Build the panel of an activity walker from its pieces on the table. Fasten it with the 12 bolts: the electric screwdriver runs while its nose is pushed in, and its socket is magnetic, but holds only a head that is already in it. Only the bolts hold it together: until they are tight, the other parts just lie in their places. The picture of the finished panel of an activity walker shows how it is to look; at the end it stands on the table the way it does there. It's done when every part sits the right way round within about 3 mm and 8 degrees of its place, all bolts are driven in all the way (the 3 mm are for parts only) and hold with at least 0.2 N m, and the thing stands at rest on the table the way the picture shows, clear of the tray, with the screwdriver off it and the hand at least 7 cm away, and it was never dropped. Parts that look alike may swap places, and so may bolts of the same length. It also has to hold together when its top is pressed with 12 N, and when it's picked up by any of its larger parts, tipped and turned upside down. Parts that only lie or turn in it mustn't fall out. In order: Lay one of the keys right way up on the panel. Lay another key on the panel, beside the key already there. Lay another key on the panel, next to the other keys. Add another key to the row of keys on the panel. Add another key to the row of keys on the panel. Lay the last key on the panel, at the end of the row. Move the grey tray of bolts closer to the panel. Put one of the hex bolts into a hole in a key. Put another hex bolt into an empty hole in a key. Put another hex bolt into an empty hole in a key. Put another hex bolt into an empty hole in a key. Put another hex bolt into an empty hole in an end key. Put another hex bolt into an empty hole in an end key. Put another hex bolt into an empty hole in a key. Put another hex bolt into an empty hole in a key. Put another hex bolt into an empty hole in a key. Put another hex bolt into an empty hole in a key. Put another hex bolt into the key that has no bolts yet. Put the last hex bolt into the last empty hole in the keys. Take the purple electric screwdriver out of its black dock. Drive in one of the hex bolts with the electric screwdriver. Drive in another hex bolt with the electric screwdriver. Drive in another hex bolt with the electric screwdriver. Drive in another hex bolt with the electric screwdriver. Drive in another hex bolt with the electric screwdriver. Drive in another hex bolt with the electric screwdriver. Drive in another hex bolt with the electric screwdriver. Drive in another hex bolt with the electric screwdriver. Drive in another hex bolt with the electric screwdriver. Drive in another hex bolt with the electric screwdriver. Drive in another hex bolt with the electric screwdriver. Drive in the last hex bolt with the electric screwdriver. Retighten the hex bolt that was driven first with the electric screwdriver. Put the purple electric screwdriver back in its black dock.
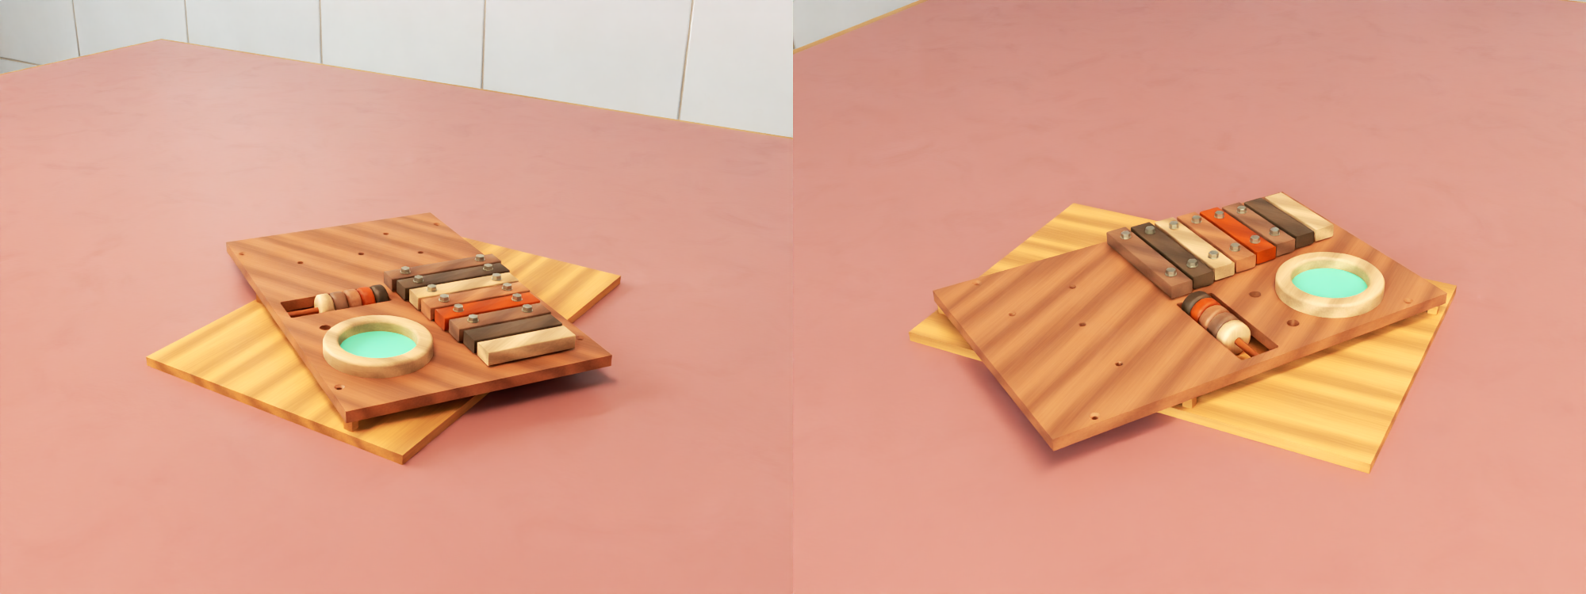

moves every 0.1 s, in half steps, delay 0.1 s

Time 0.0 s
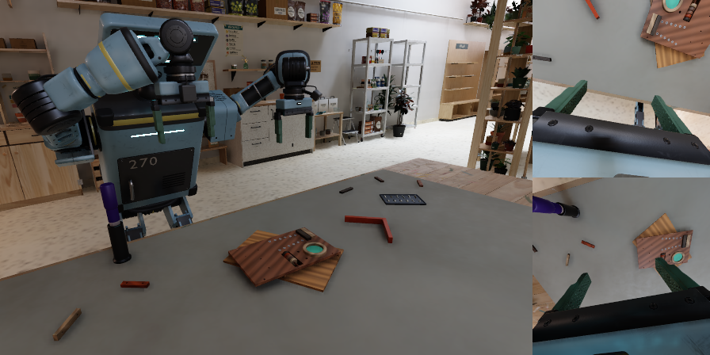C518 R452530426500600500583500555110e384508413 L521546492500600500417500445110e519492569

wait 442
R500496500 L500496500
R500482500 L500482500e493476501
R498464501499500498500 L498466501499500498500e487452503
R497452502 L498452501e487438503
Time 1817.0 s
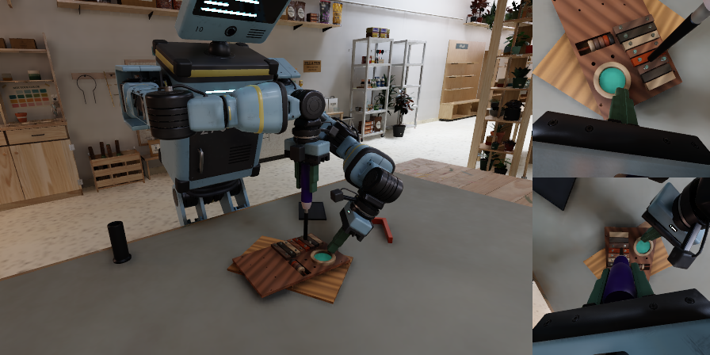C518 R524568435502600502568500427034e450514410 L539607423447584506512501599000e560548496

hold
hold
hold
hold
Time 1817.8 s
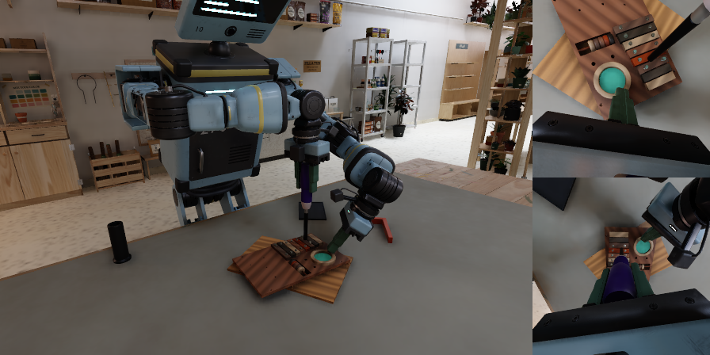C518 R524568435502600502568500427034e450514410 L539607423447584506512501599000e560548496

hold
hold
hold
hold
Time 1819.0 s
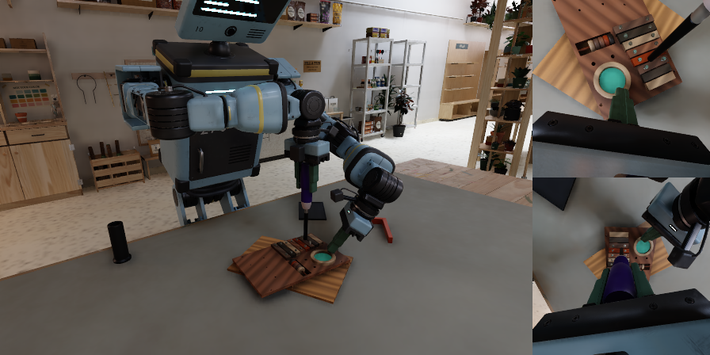C518 R524568435502600502568500427034e450514410 L539607423447584506512501599000e560548496

hold
hold
hold
hold
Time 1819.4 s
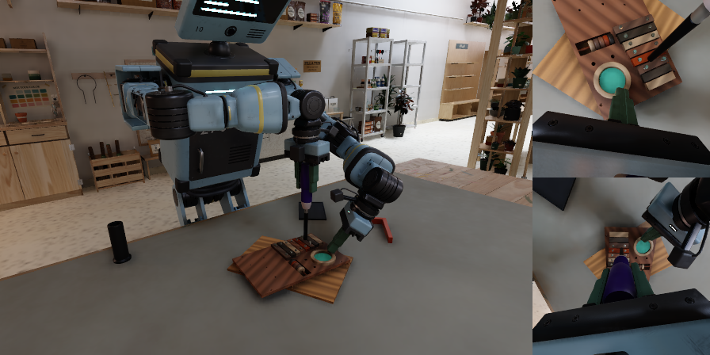C518 R524568435502600502568500427034e450514410 L539607423447584506512501599000e560548496

hold
hold
hold
hold
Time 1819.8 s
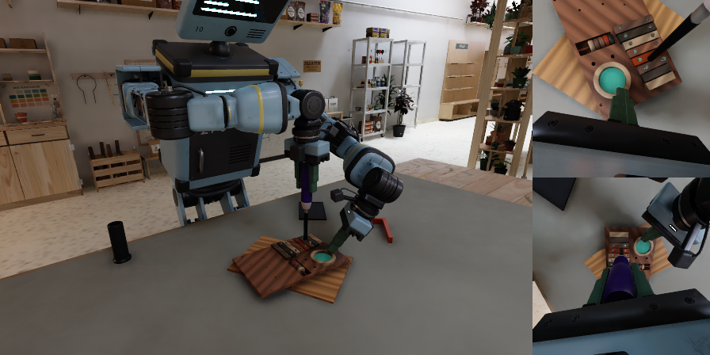C518 R524568435502600502568500427034e450514410 L539607423447584506512501599000e560548496

hold
hold
hold
hold
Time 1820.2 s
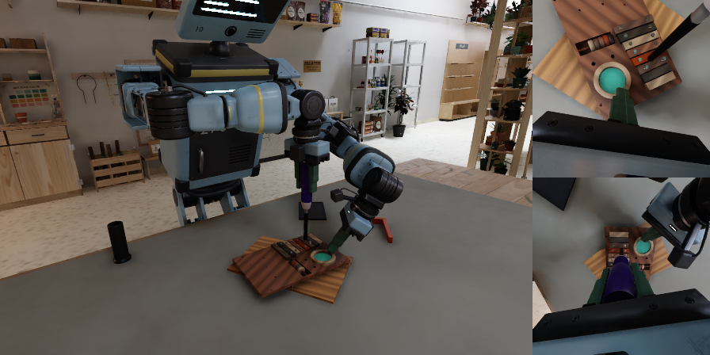C518 R524568435502600502568500427034e450514410 L539607423447584506512501599000e560548496

hold
hold
hold
hold
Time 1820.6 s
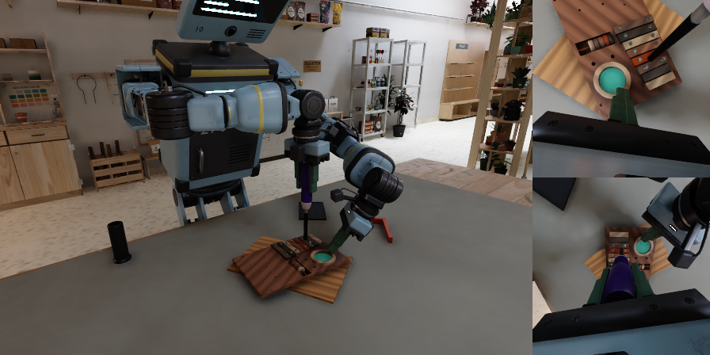C518 R524568435502600502568500427034e450514410 L539607423447584506512501599000e560548496

hold
hold
hold
hold
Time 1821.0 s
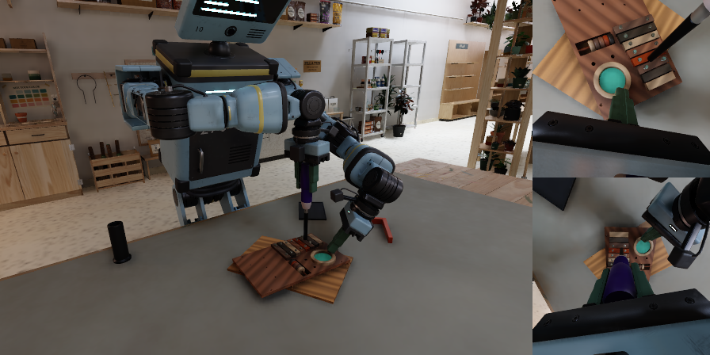C518 R524568435502600502568500427034e450514410 L539607423447584506512501599000e560548496

hold
hold
hold
hold
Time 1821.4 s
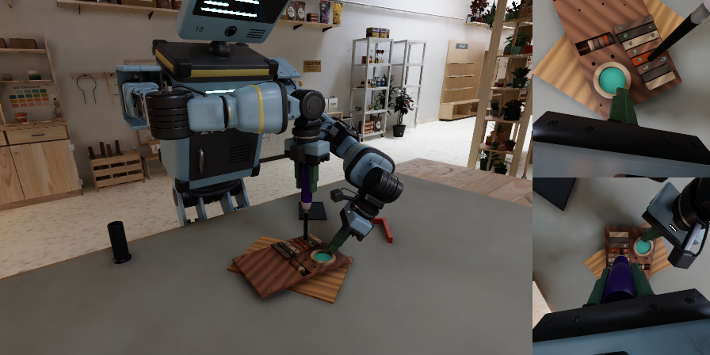C518 R524568435502600502568500427034e450514410 L539607423447584506512501599000e560548496

hold
hold
hold
hold
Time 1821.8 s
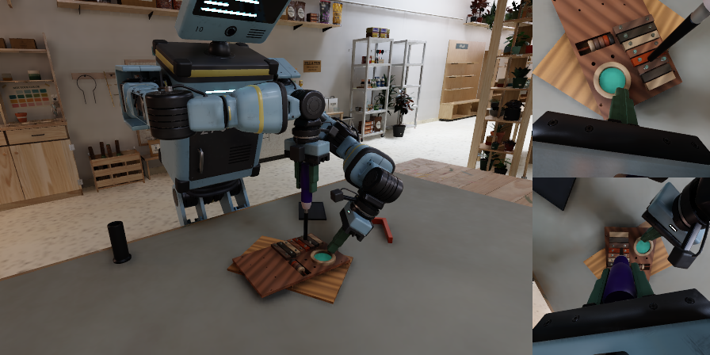C518 R524568435502600502568500427034e450514410 L539607423447584506512501599000e560548496

hold
hold
hold
hold
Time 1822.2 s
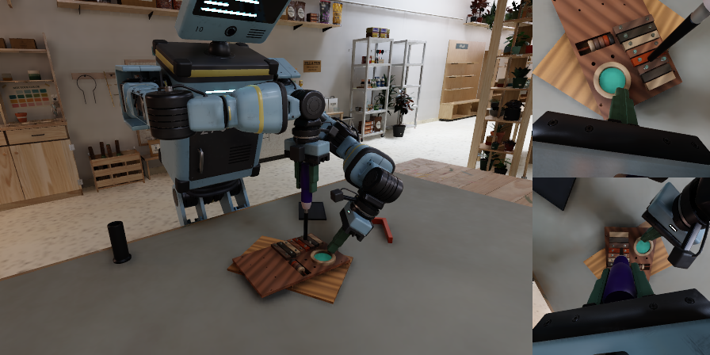C518 R524568435502600502568500427034e450514410 L539607423447584506512501599000e560548496

hold
hold
R502500499500502500500
R502500499500508500500
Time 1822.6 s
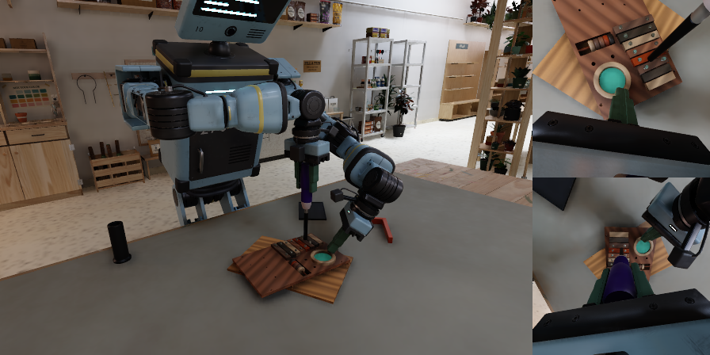C518 R524568435502600502568500427034e450514410 L539607423447584506512501599000e560548496

R502500499500514500500
R503500500500516500500
R503498500500514500500
hold
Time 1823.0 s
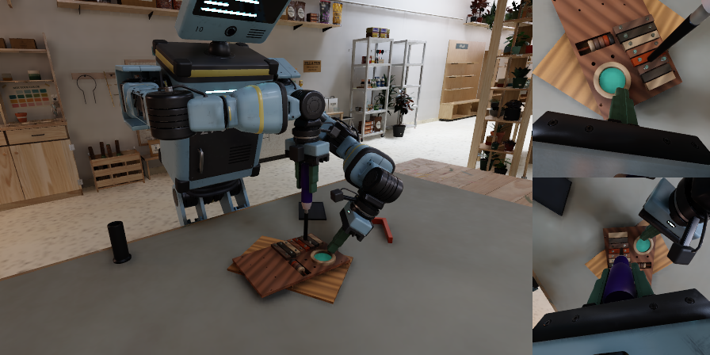C518 R524568435502600502561500420034e450514410 L539607423447584506512501599000e560548496

hold
hold
hold
hold
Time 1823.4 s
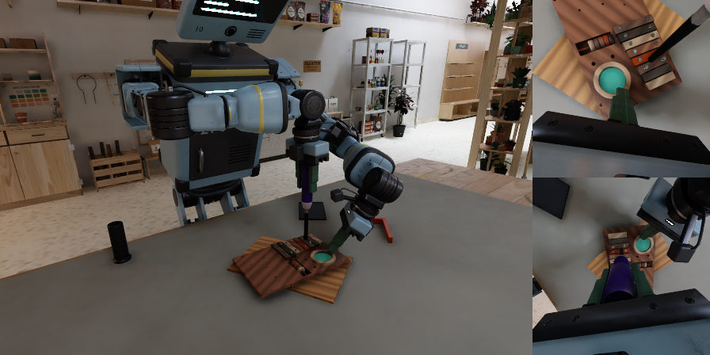C518 R524568435502600502559500419034e450514410 L539607423447584506512501599000e560548496

hold
hold
hold
hold
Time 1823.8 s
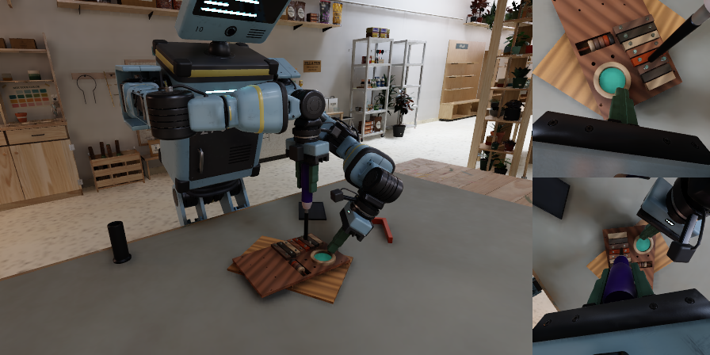C518 R524568435502600502559500419034e450514410 L539607423447584506512501599000e560548496

R500500500
hold
hold
hold
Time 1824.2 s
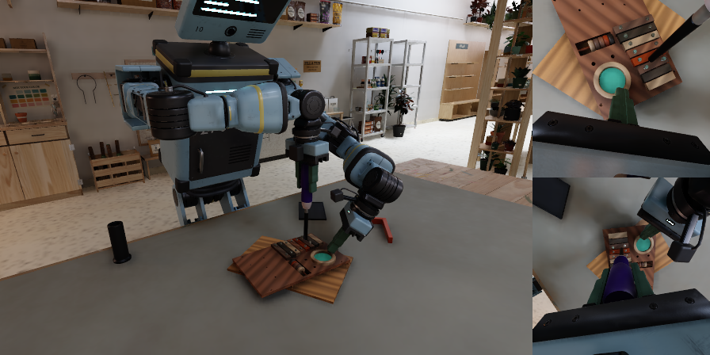C518 R524568435502600502559500419034e450514410 L539607423447584506512501599000e560548496

hold
hold
hold
hold
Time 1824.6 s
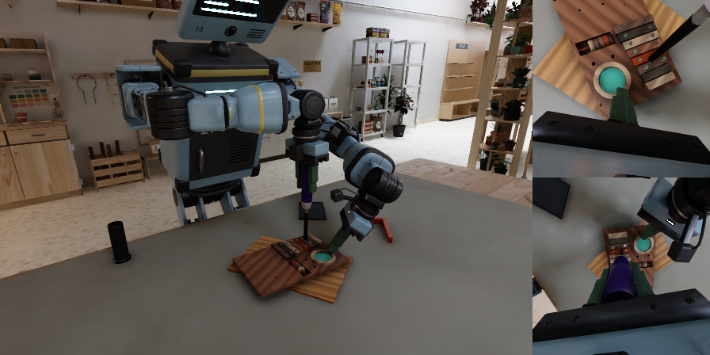C518 R524568435502600502559500419034e450514410 L539607423447584506512501599000e560548496

hold
hold
hold
hold
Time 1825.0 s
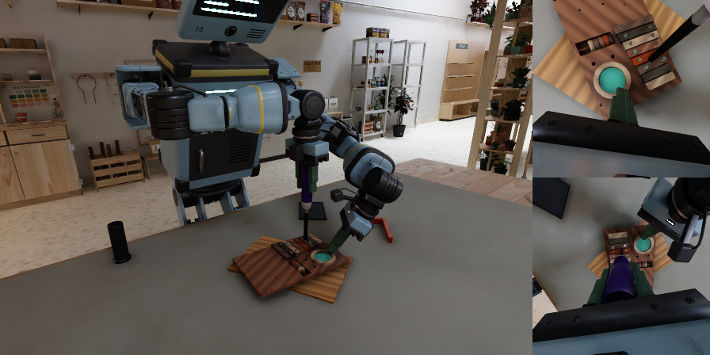C518 R524568435502600502559500419034e450514410 L539607423447584506512501599000e560548496

hold
hold
hold
hold
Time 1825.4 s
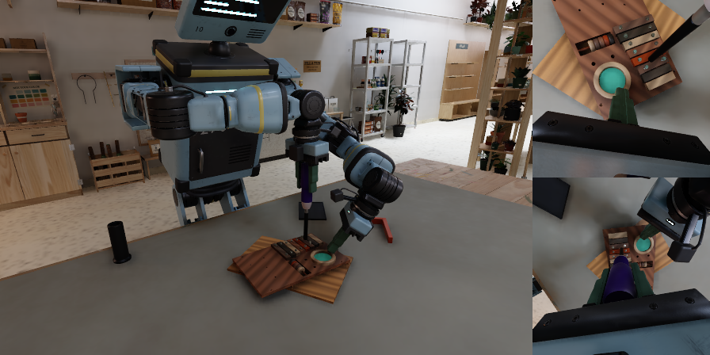C518 R524568435502600502559500419034e450514410 L539607423447584506512501599000e560548496

hold
hold
hold
hold
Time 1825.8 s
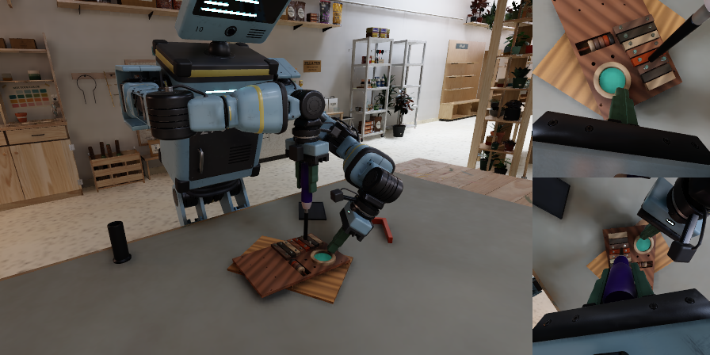C518 R524568435502600502559500419034e450514410 L539607423447584506512501599000e560548496

hold
hold
hold
hold
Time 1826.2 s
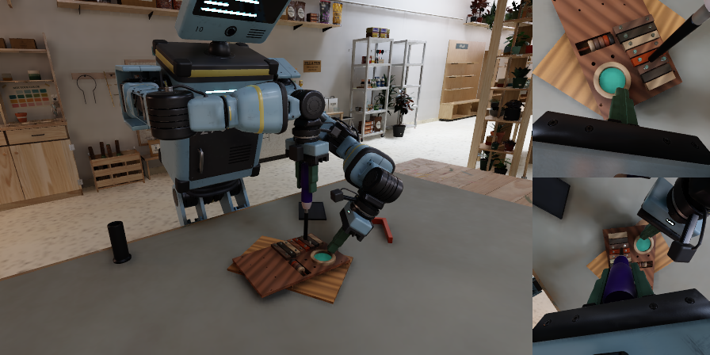C518 R524568435502600502559500419034e450514410 L539607423447584506512501599000e560548496

hold
hold
hold
hold
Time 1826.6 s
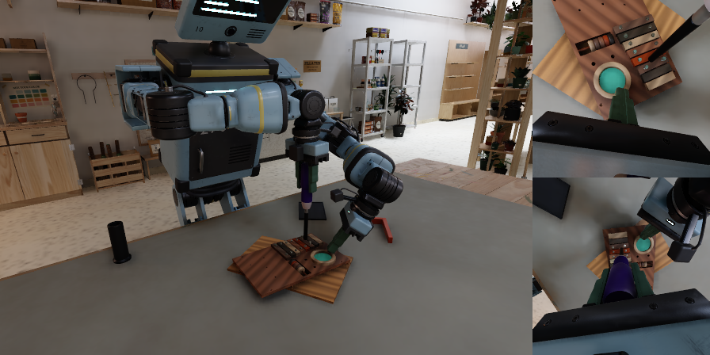C518 R524568435502600502559500419034e450514410 L539607423447584506512501599000e560548496

hold
hold
hold
hold
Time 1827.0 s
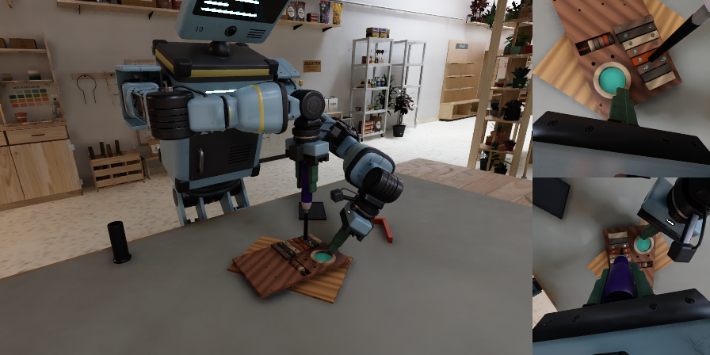C518 R524568435502600502559500419034e450514410 L539607423447584506512501599000e560548496

hold
hold
hold
hold
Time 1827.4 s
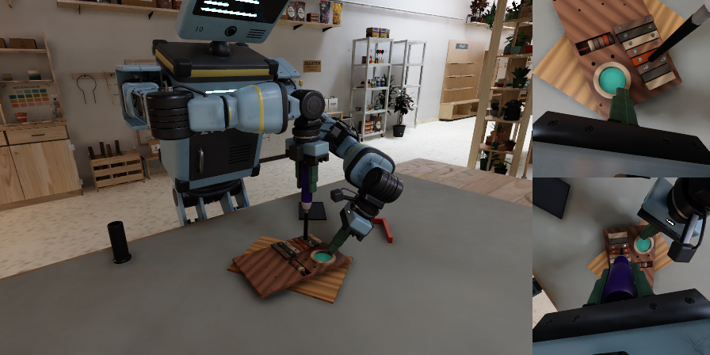C518 R524568435502600502559500419034e450514410 L539607423447584506512501599000e560548496

hold
hold
hold
hold
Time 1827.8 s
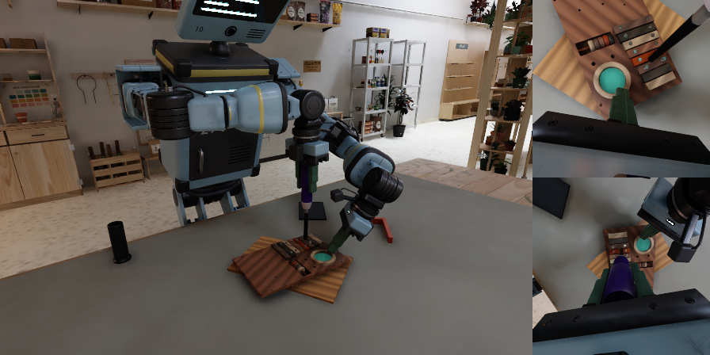C518 R524568435502600502559500419034e450514410 L539607423447584506512501599000e560548496

R503500498
R506500495
R509500495
R513500494
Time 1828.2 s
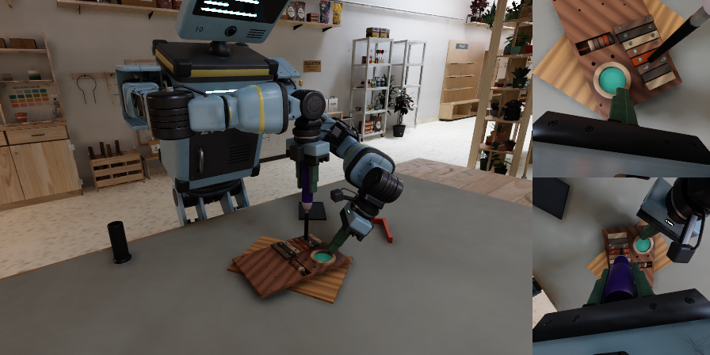C518 R525568434502600502559500419034e451514410 L539607423447584506512501599000e560548496

R513502494
R510502497
R506502498
R502502499
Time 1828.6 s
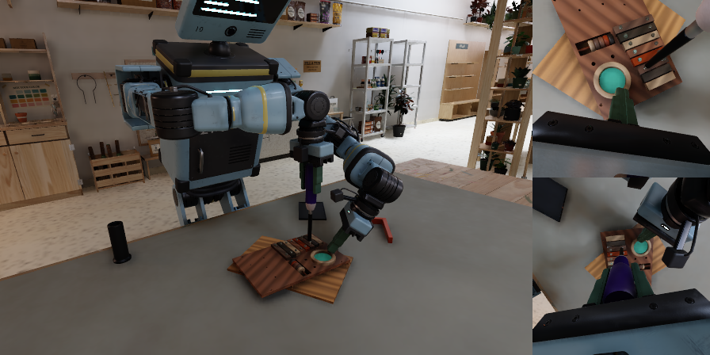C518 R527568434502600502559500419034e452514411 L539607423447584506512501599000e560548496

R500502497
R500502497
R502502499
hold
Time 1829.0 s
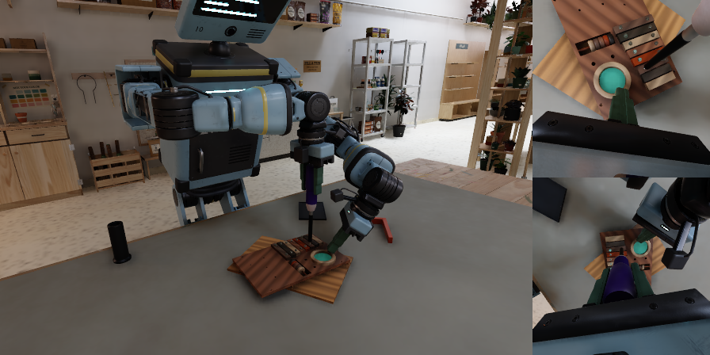C518 R527569434502600502559500419034e452514411 L539607423447584506512501599000e560548496

hold
hold
hold
hold
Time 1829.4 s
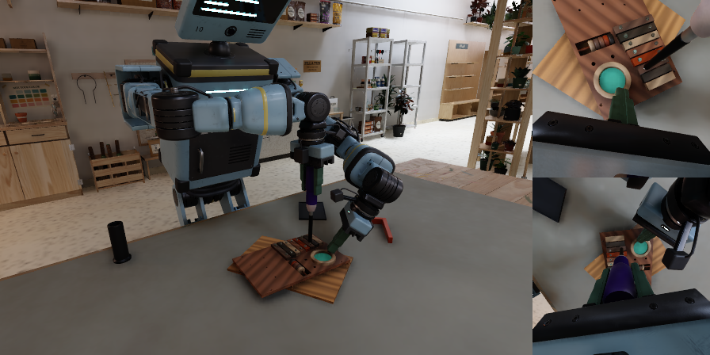C518 R527569434502600502559500419034e452514411 L539607423447584506512501599000e560548496

hold
hold
hold
hold
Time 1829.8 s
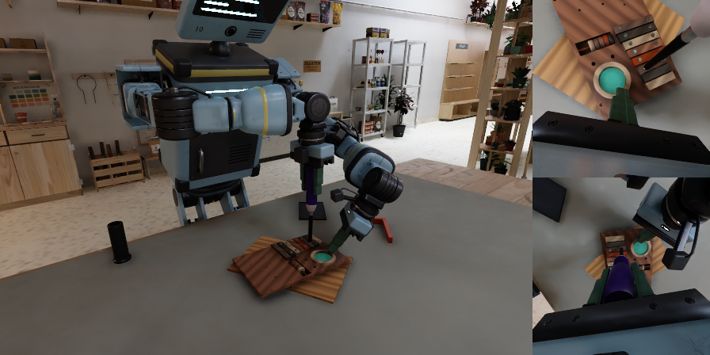C518 R527569434502600502559500419034e452514411 L539607423447584506512501599000e560548496

hold
hold
hold
hold
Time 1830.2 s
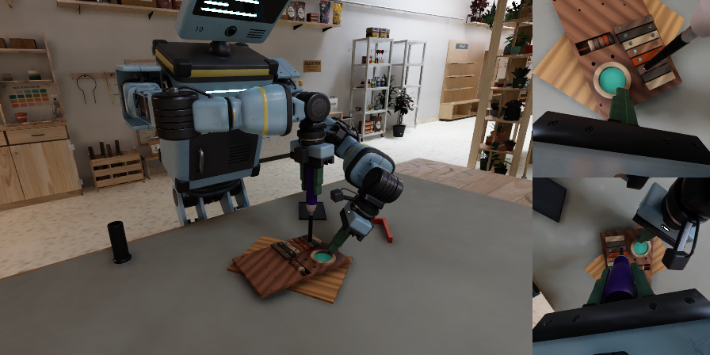C518 R527569434502600502559500419034e452514411 L539607423447584506512501599000e560548496

hold
hold
hold
hold
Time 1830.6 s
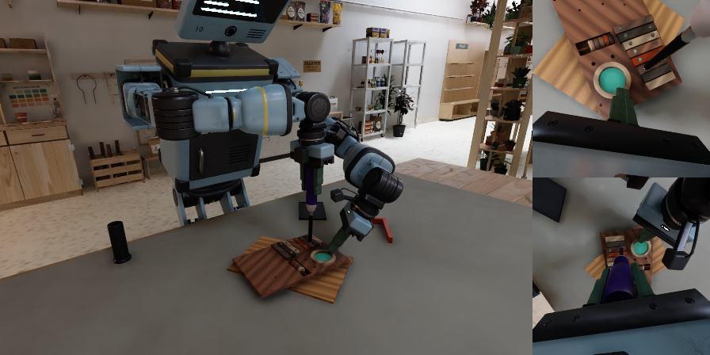C518 R527569434502600502559500419034e452514411 L539607423447584506512501599000e560548496

hold
hold
hold
hold
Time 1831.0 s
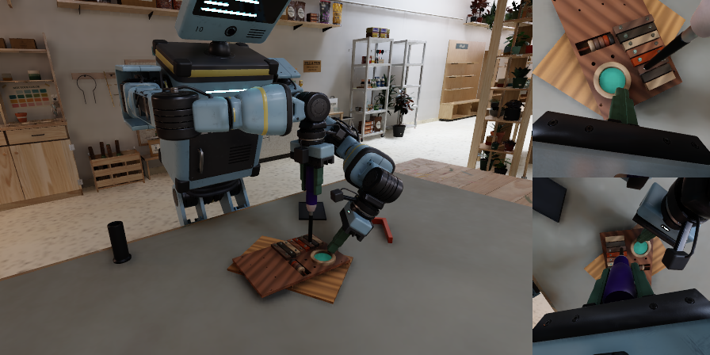C518 R527569434502600502559500419034e452514411 L539607423447584506512501599000e560548496

hold
hold
hold
hold
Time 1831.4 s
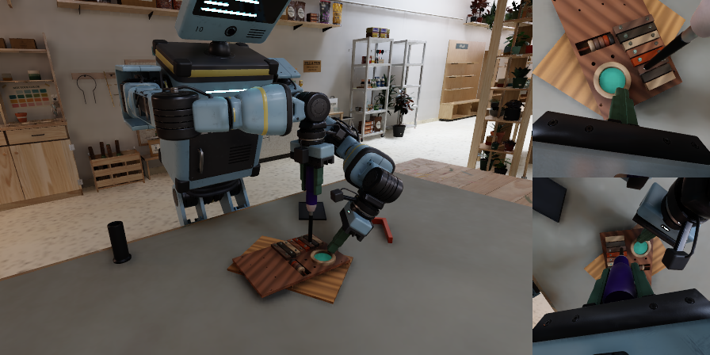C518 R527569434502600502559500419034e452514411 L539607423447584506512501599000e560548496

hold
hold
hold
hold
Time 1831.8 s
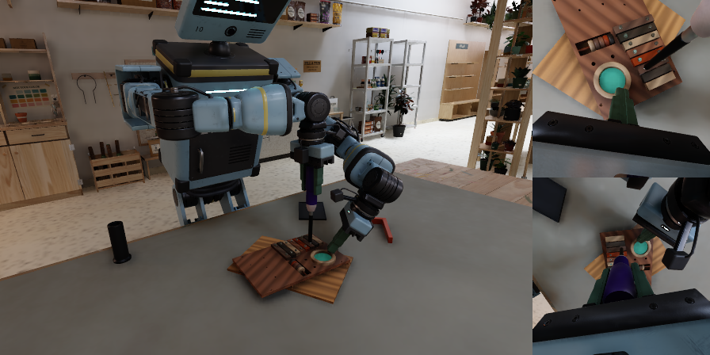C518 R527569434502600502559500419034e452514411 L539607423447584506512501599000e560548496

hold
hold
hold
hold
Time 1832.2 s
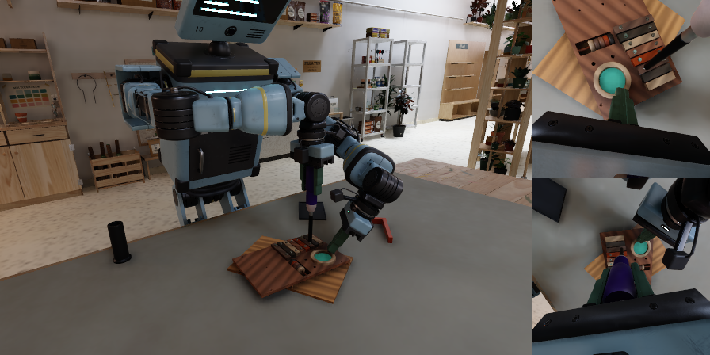C518 R527569434502600502559500419034e452514411 L539607423447584506512501599000e560548496

hold
hold
hold
hold
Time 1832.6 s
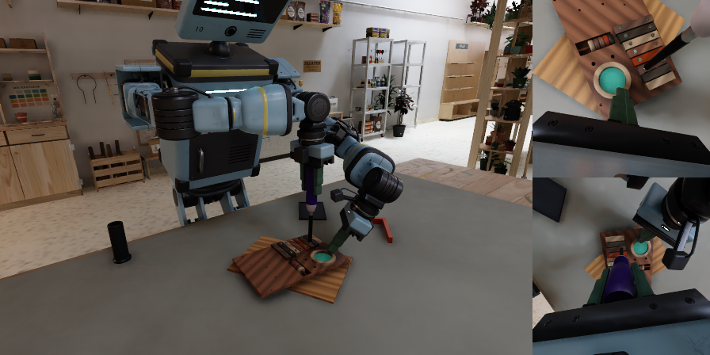C518 R527569434502600502559500419034e452514411 L539607423447584506512501599000e560548496

hold
hold
hold
hold
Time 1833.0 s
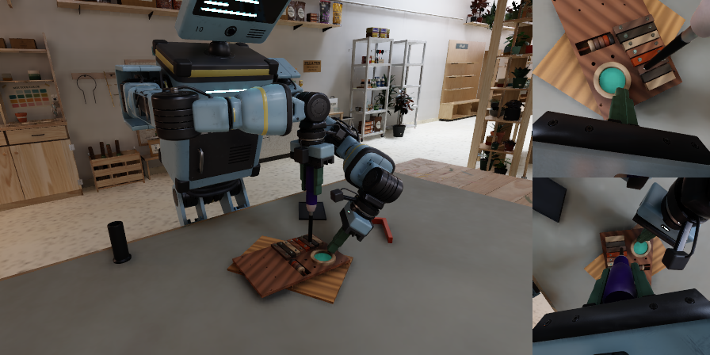C518 R527569434502600502559500419034e452514411 L539607423447584506512501599000e560548496

hold
hold
hold
hold
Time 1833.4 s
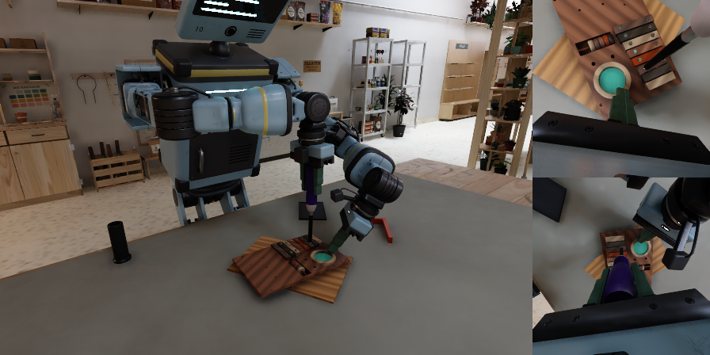C518 R527569434502600502559500419034e452514411 L539607423447584506512501599000e560548496

R500500497
hold
R500502497
hold
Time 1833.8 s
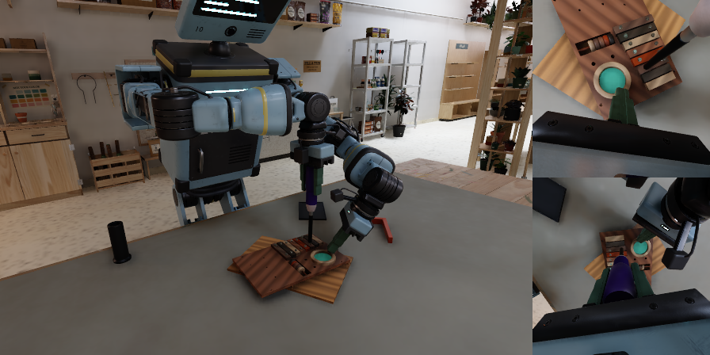C518 R527569434502600502559500419034e452514411 L539607423447584506512501599000e560548496

hold
hold
hold
hold
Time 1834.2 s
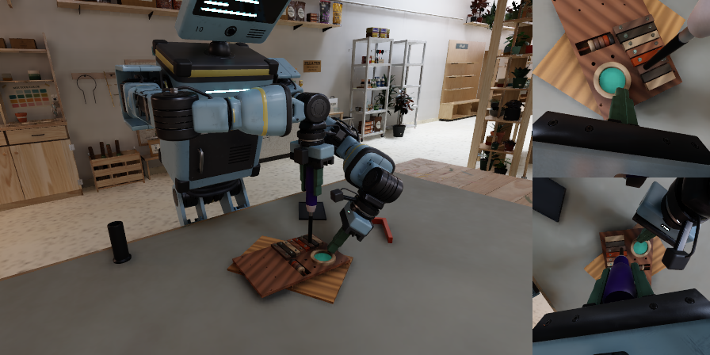C518 R527570433502600502559500419034e452514411 L539607423447584506512501599000e560548496

hold
hold
hold
hold
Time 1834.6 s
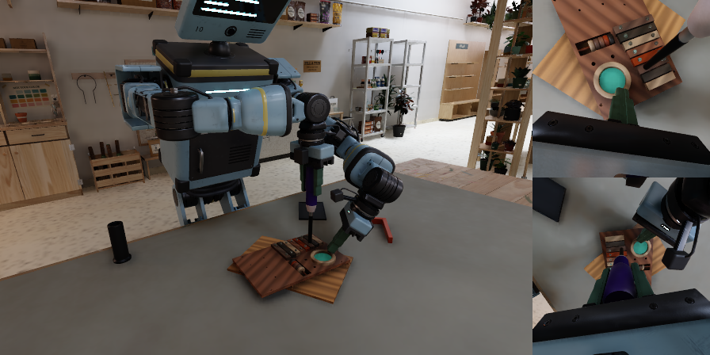C518 R527570433502600502559500419034e452514411 L539607423447584506512501599000e560548496

hold
hold
hold
hold
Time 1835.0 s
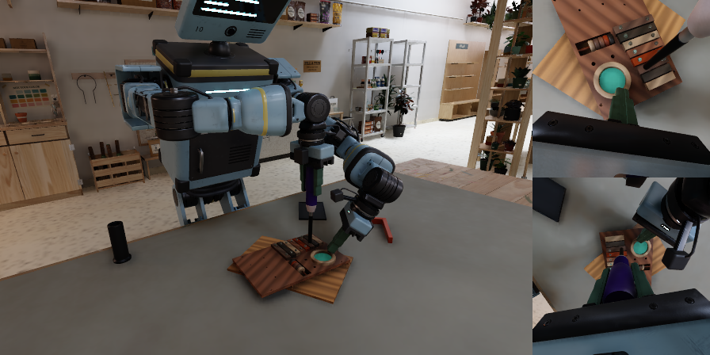C518 R527570433502600502559500419034e452514411 L539607423447584506512501599000e560548496

hold
hold
hold
hold
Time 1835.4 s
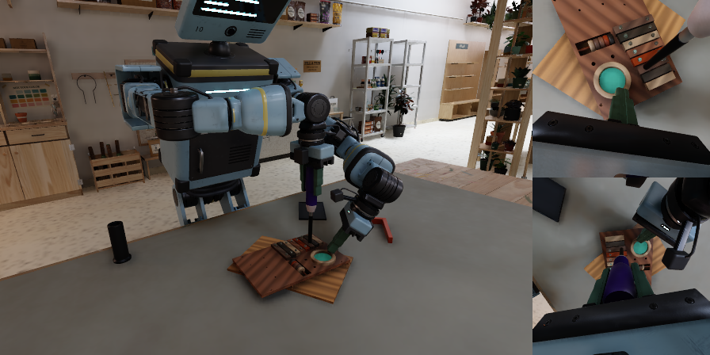C518 R527570433502600502559500419034e452514411 L539607423447584506512501599000e560548496

hold
hold
hold
hold
